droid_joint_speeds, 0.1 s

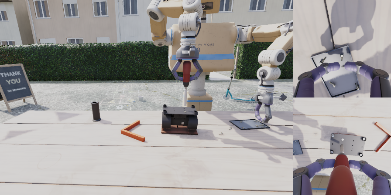R joints 117 7 -121 71 -72 33 -119, 473 -172 239, 0 0 -100, 0 -100 0, 23, tips 0 -21 130, 0 19 130. L joints 92 19 -126 87 -53 -2 -26, 422 210 26, 7 -1 -100, 99 -10 7, 8, tips 0 13 129, 0 -12 130. Torso joints 504. Base. Camera 1154 -297 366, -96 -7 -28, -7 100 -2

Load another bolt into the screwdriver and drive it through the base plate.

[-0.04, -0.18, -0.18, -0.30, -0.04, 0.21, -0.20, 0.93, 0.000, 0.000, 0.000, 0.000, 0.000, 0.000, 0.00, 0.00, 0.00, 0.00, 0.00, 0.00, 0.00, 0.94, 0.000, 0.000, 0.000, 0.000, 0.000, 0.000, 0.000, 0.000, 0.000, 0.00]
